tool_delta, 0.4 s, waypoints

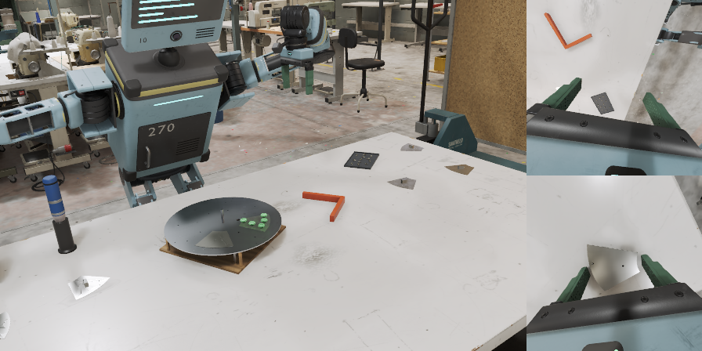R -732 627 926, 0 100 0, -100 0 -3, 92. L 89 329 1461, 0 100 0, -53 0 85, 110. Base. Camera 645, -2 39 92, 100 6 0

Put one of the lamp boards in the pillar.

R500500503500500501474
